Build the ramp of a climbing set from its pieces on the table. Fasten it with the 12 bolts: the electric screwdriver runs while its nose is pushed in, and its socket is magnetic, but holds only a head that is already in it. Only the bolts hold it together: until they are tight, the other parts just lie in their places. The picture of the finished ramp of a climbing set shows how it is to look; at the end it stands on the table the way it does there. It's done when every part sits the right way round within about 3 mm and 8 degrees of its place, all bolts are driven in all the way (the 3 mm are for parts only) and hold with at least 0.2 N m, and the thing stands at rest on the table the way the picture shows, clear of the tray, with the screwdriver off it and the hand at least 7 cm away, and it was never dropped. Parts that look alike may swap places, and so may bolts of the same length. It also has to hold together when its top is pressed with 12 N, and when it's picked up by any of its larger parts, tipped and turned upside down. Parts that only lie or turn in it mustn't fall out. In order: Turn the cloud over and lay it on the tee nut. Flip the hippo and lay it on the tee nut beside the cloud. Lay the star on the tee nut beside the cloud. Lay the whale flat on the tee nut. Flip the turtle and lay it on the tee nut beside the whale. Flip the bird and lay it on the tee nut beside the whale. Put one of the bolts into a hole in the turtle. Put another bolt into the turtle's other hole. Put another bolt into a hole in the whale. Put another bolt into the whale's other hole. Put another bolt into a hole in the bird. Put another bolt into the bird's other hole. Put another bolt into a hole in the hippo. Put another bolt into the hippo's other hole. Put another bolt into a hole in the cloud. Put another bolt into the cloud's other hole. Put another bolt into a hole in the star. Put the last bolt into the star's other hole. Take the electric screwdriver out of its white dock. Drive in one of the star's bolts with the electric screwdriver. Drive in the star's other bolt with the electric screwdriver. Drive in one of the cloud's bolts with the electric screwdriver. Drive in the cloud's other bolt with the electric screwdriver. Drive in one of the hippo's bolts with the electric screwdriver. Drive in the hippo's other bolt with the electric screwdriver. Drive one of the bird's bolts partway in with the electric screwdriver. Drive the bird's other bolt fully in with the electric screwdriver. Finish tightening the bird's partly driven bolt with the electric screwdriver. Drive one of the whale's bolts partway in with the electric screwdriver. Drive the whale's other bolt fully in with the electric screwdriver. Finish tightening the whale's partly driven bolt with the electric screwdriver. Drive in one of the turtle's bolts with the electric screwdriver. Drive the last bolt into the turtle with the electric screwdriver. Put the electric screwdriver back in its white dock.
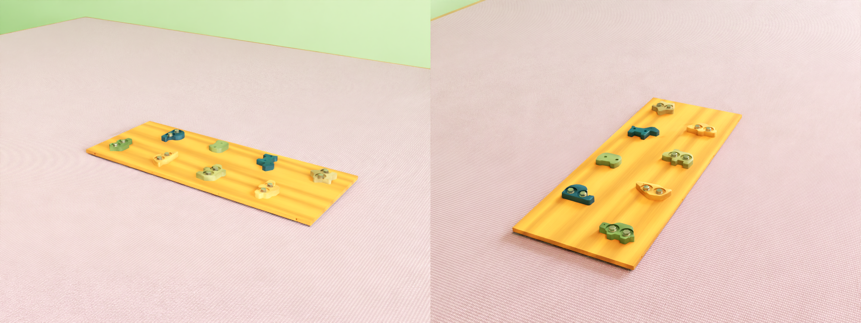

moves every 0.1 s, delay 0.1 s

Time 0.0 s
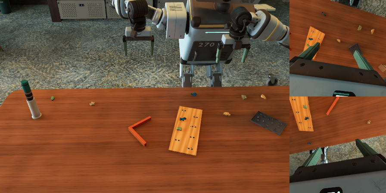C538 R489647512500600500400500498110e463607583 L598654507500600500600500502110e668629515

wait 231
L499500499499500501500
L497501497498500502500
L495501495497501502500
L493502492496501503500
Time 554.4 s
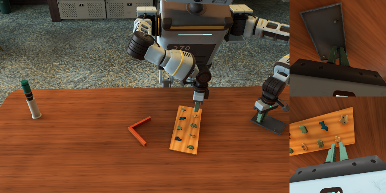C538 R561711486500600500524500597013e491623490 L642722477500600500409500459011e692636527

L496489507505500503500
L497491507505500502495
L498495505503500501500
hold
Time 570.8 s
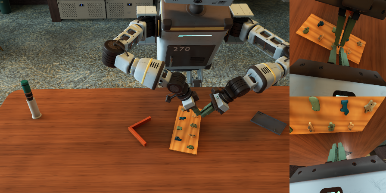C538 R561704471554584502498499600006e461637497 L564706471434575499498500600010e668648505

R494491501500500501500 L513500500
R493492506501502505500 L519500502502497499500
R494495511502504510500 L523500504506494498505
R496502518503506517500e521473493 L526501505510488496500
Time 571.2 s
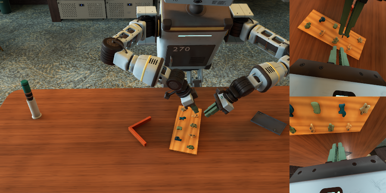C538 R558701472552585502499498600006e460634497 L569706471435576498496499600010e672648508

R498508523503509522500 L526502506514483495500
R499511525502510525500 L526502507516481494497
R499512525501510525500 L525502507517479494500
R499514520500509520500 L525502508516478494500
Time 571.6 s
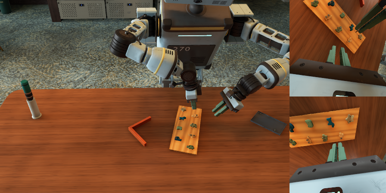C538 R557704483520598501514496599006e473623494 L582707474442581499469479593015e678645512

R499517515500507515500 L526502508515478493507
R499516509500504509500 L526502508515477493500e510488510
R499512504500502504500 L526502507515477493500
R499507501 L526501507514477493500
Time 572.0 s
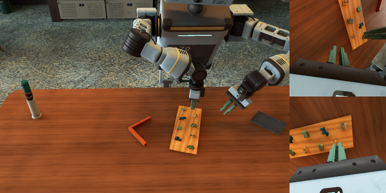C538 R557711488500600500523500597006e487621491 L594707477450587500437464569012e683640517

R500503500 L526502508513477493500
L527502508512476493500
L527502507512475493500
L526502507512476493500e508492510
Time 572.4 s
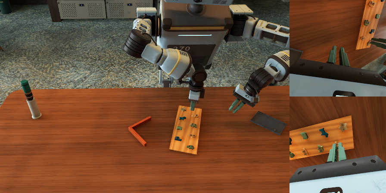C538 R557712488500600500524500597006e488622491 L605708481459591501414462534012e688637522

L525502508511476493500
L525501509510475493500
L525501509509474493500
L526502509509474493500
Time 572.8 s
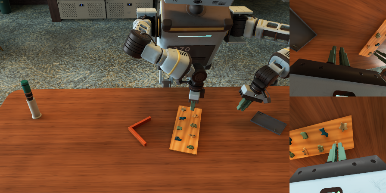C538 R557712488500600500524500597006e488622491 L615709483467594502405467499012e692635527

L527502509509475492500
L528501508508475492500e507495513
L527501507507474492500
L527501507506473492500
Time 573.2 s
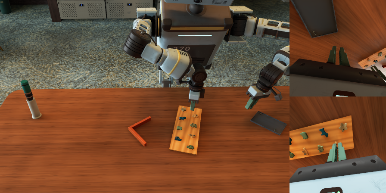C538 R557712488500600500524500597006e488622491 L628709487478598503413482455012e696634533

L526502509505474492500
L525501509504475493500
L523503508504476493500
L518509505503481494500
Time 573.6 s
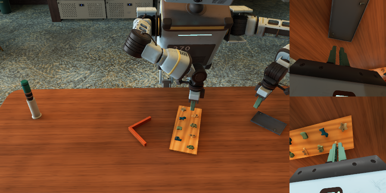C538 R557712488500600500524500597006e488621491 L640710491488599503436495424012e699634540

L512515503502487496500
L506516501501494498500
L502513500e499500496
Re501499500 L500508500500500500500
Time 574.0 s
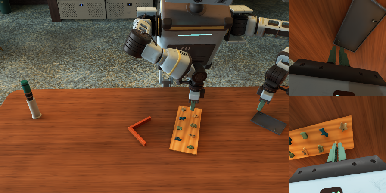C538 R557712488500600500524500597006e488621491 L644716492492600504449500414012e700635541

Le500500499
Re501497500
Le500503501
hold
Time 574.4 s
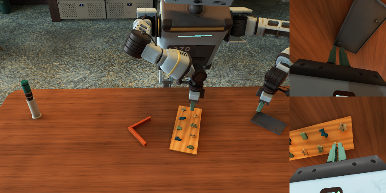C538 R557711488500600500524500597006e488622491 L644717492492600504449500414012e699634540

hold
hold
hold
hold
hold
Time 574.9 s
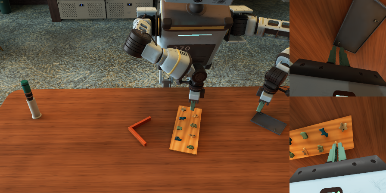C538 R557712488500600500524500597006e488621491 L644717492492600504449500414012e699635541

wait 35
R500501499 L500501500500501499500
R501503498499500497500 L502502499501503497500
R503507497499500495500 L504504498503506494500
R503511496499500494500 L506506496505510490500
R502512495498500494500 L506508495505511489500
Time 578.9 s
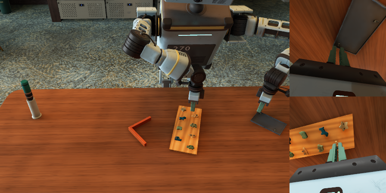C538 R558713488504600499524500597006e487623491 L645718492497600507445504416012e698635538

R501510497499500496500 L504508496504508493500
R500508499500500498500 L502507498502504497500
R501505500 L501506499
L500504500500500499500
